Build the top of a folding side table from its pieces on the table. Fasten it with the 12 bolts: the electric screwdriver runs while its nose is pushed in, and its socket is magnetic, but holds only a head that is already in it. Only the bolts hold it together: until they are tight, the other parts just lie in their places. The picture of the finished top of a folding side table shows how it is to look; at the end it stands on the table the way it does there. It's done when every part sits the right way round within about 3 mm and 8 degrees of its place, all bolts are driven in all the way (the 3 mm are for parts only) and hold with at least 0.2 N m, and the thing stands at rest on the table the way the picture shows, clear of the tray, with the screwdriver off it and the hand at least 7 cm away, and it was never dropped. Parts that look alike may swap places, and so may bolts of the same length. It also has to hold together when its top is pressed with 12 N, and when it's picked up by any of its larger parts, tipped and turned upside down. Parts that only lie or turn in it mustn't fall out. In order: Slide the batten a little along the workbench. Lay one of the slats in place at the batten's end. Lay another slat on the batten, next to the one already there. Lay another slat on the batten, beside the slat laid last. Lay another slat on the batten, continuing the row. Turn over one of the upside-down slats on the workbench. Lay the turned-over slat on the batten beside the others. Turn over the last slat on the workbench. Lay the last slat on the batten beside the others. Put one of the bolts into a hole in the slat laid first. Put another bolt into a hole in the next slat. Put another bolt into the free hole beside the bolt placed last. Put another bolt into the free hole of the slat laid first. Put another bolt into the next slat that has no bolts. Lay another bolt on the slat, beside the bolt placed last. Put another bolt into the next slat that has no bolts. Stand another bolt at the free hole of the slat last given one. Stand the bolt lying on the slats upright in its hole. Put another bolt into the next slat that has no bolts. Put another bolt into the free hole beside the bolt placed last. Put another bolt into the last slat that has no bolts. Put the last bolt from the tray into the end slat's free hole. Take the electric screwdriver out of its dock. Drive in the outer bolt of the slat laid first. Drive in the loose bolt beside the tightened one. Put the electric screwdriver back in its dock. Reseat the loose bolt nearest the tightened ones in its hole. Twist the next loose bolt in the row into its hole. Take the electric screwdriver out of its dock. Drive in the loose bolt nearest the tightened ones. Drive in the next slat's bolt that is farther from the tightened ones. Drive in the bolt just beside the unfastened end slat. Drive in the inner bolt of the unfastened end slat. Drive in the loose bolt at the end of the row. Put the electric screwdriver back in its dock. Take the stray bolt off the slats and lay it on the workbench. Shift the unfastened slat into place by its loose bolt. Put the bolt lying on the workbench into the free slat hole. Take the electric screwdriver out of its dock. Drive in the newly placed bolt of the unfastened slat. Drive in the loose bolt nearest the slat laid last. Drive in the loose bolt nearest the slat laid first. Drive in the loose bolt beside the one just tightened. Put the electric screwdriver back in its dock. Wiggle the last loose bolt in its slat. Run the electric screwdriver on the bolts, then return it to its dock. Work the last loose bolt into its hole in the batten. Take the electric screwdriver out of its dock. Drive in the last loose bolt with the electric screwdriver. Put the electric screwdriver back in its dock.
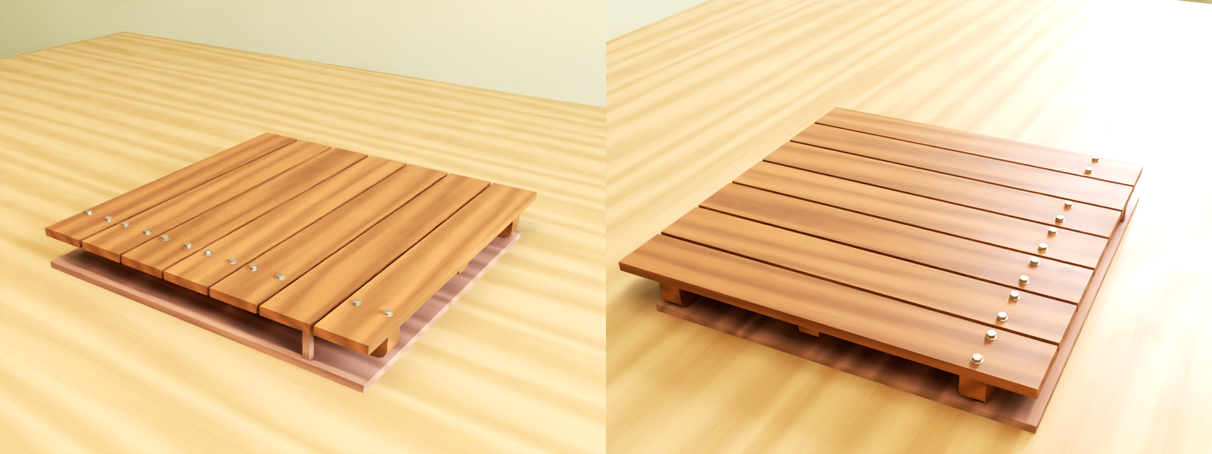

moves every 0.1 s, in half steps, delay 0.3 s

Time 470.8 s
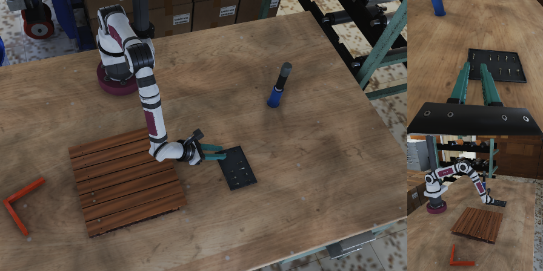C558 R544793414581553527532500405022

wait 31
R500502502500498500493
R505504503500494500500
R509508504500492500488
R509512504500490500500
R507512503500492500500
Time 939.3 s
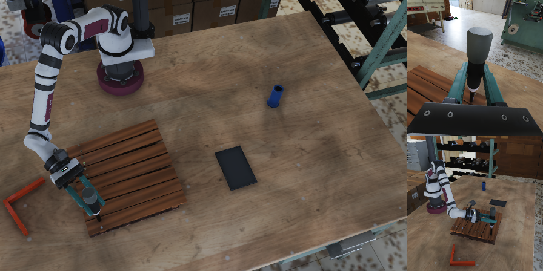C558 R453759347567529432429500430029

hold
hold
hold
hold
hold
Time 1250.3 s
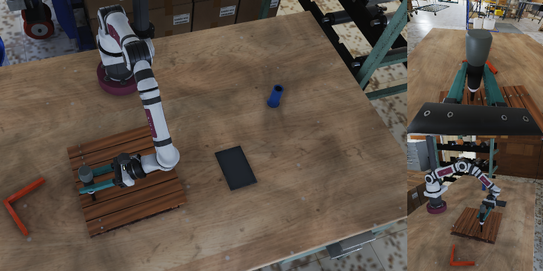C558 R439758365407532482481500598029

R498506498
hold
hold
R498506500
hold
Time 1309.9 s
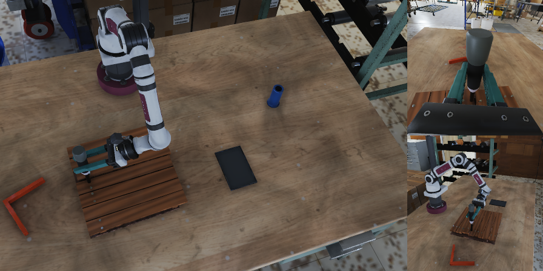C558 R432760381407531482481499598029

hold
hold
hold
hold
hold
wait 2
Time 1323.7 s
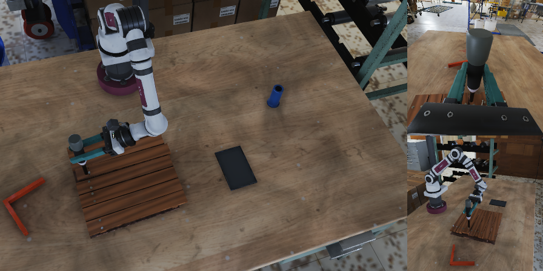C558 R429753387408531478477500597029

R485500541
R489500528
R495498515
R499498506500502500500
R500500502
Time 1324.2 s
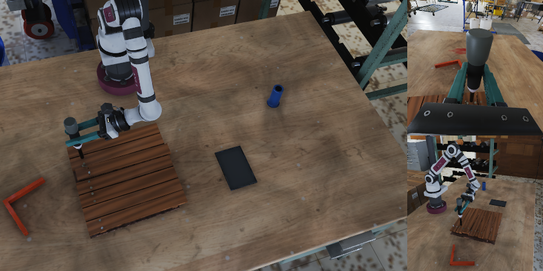C558 R424753400407532481480499598029

hold
hold
hold
hold
hold
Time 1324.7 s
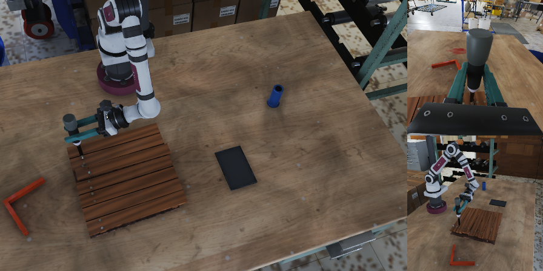C558 R424753401407532482481499598029

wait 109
R500502500
R500508502
R500514502
R502518502
R500518502
R500514500
R500508500
R500506500
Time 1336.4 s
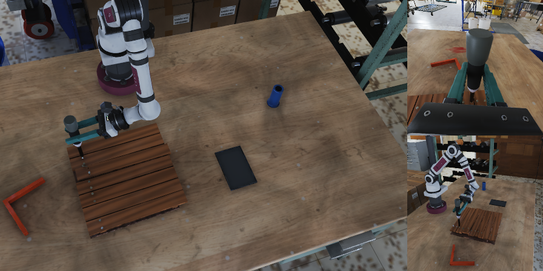C558 R424756402407531482481499598029

R500504500
R500506500
hold
hold
R500504502
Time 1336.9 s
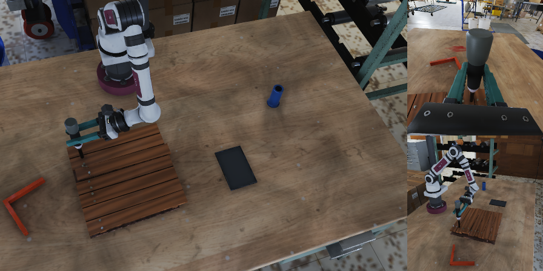C558 R424758402407531482481500598029

hold
R502504500
hold
R500504500
hold
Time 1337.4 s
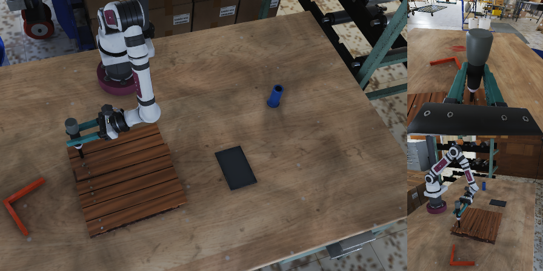C558 R424758402407531482481500598029

hold
hold
hold
R500504500
hold
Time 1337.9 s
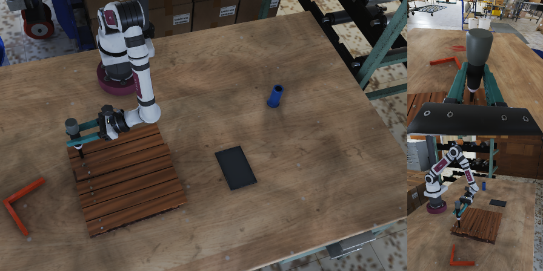C558 R424758402407531482481500598029

hold
R502504500
hold
R500504500
R500506500
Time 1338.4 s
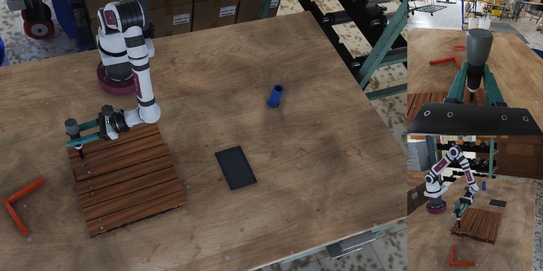C558 R424759402407531482481500598029

hold
hold
hold
hold
hold
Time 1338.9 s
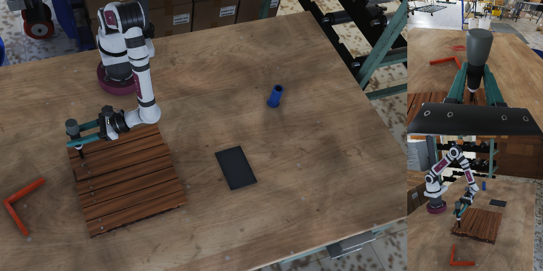C558 R424759402407531482481499598029

hold
R500504500
hold
hold
R500504500
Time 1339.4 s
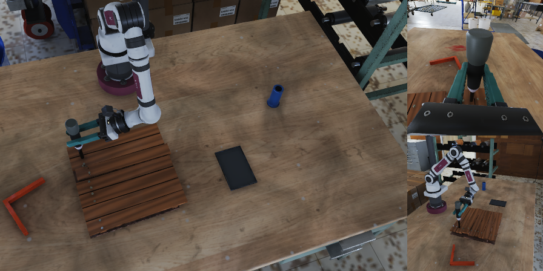C558 R424759402407531482481499598029

hold
hold
R500504500
hold
R500504498
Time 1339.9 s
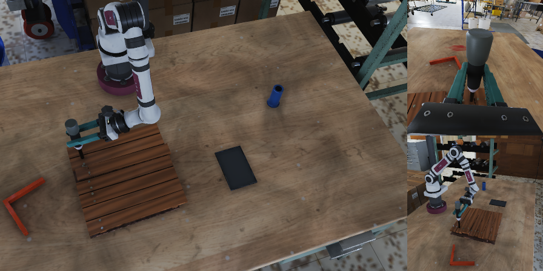C558 R424759402407531482481499598029

hold
hold
R500504500
hold
hold
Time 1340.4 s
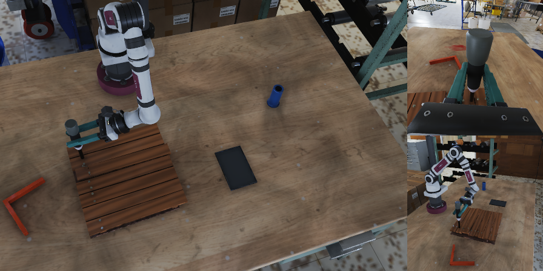C558 R424759402407531482481499598029

hold
R500504500
hold
hold
hold
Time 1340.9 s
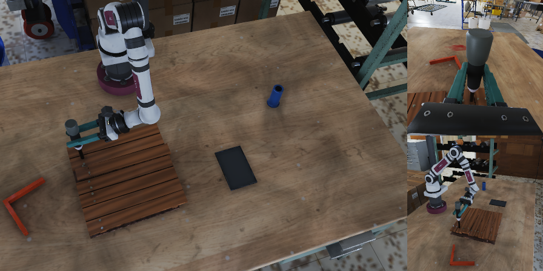C558 R424760402407531482481499598029

R502504500
hold
hold
R500504500
hold
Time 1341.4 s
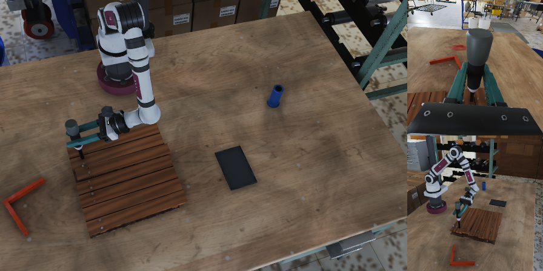C558 R424760402407531482481499598029

hold
hold
hold
hold
hold
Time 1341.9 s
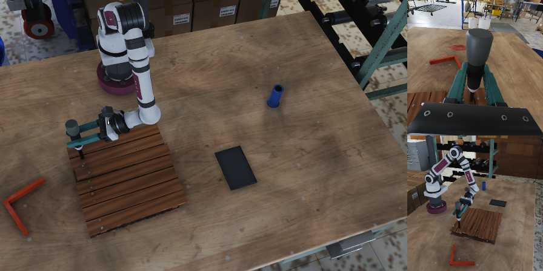C558 R424760402407531482481499598029

hold
hold
hold
hold
hold
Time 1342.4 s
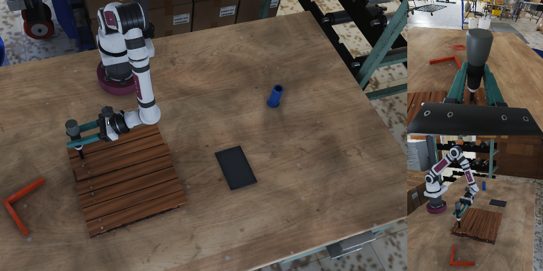C558 R424760402407531482481499598029

hold
hold
hold
hold
hold
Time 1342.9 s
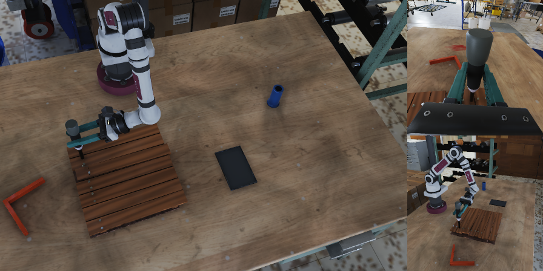C558 R424760402407531482481499598029

hold
hold
hold
hold
hold
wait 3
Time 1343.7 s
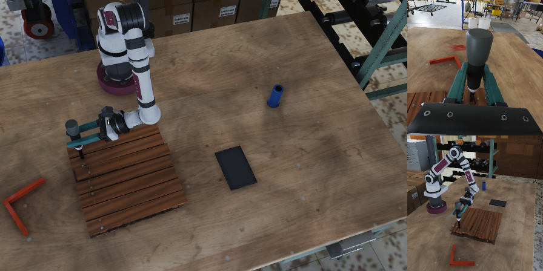C558 R424760402407531482481499598029

hold
hold
hold
hold
hold
hold
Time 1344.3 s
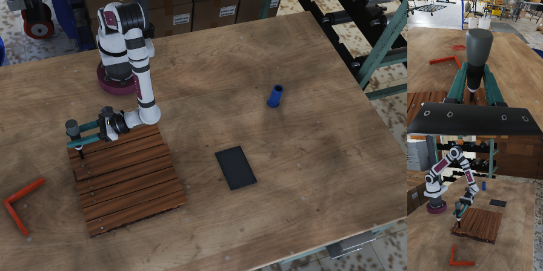C558 R424760402407531482481499598029

hold
hold
hold
hold
hold
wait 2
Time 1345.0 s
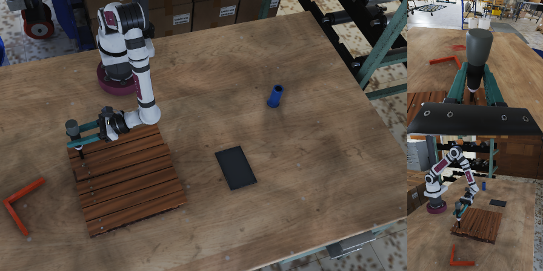C558 R424760402407531482481499598029

hold
hold
hold
hold
hold
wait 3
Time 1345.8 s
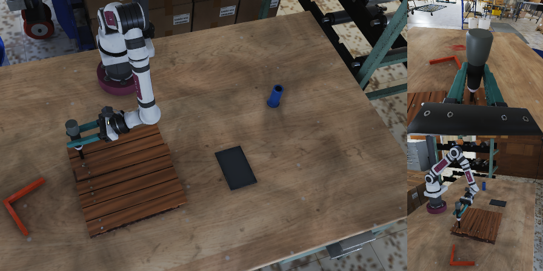C558 R424760402407531482481499598029

hold
hold
hold
hold
hold
hold
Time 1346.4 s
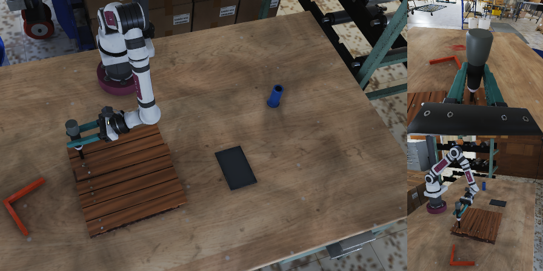C558 R424760402407531482481499598029

hold
hold
hold
hold
hold
hold
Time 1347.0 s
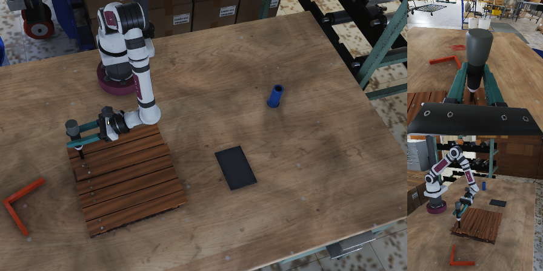C558 R424760402407531482481499598029

hold
hold
hold
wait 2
R500500500
R500496500
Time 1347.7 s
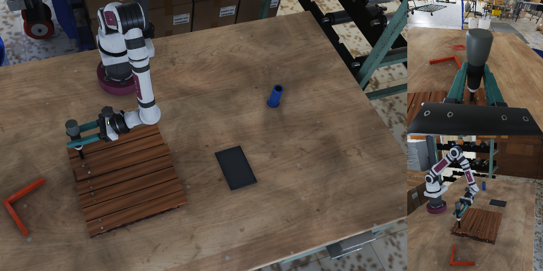C558 R424760402407531482481499598029

R502494500
R502496500
R502496498500494500500
R502496498500490498500
hold
R500494500500498500500
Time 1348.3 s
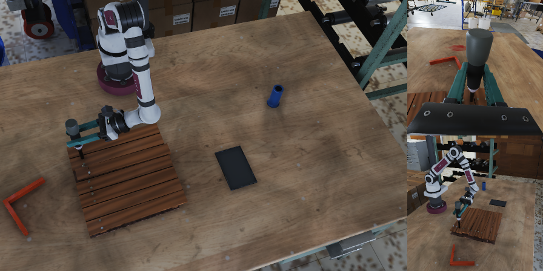C558 R424759402407531482480499598029

hold
R500496500
hold
hold
hold
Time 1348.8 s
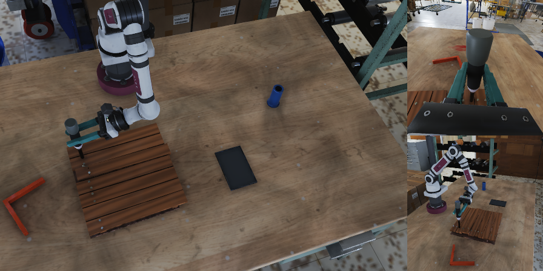C558 R424758401408531477476499597029

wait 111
R500498500
R500494500
R500490500
R500486500
R500484500
R497490509500502500500
R493496519500506500500
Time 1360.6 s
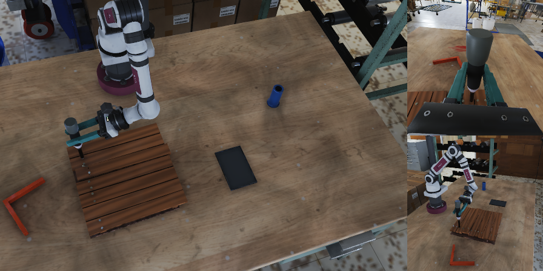C558 R424757401408531478476499597029

R492500524500508500500
R492502522500506500500
R496506513
R499508504500502500500
R500508500
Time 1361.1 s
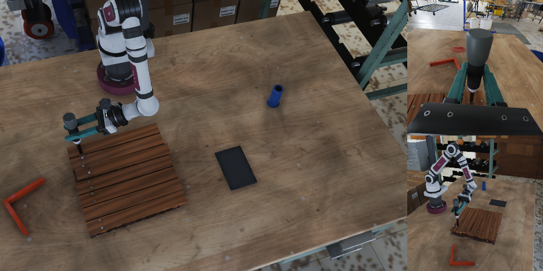C558 R422755405407532481480499598029

R500508500
R500508500
R500508500
R500506500
R502506500
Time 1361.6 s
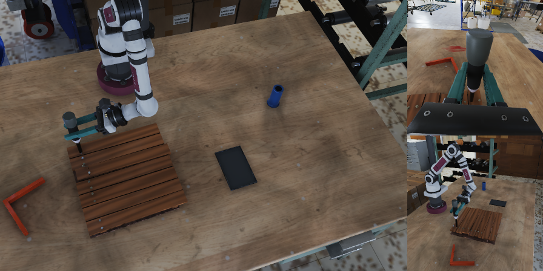C558 R422757406407531482481499598029

hold
R500504500
R500504500
hold
hold
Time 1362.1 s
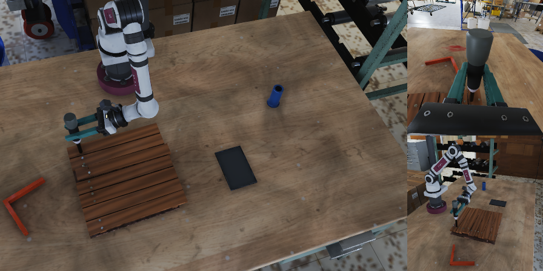C558 R422758406407531482481499598029

hold
R500504500
hold
hold
R500504500
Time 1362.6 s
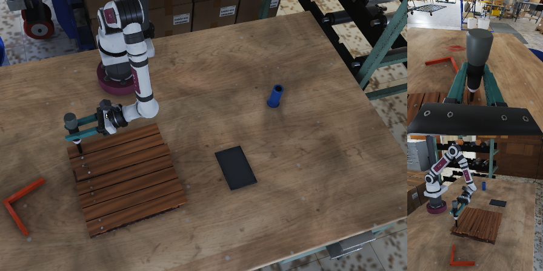C558 R422758406407531482481499598029

hold
hold
R500504500
hold
hold
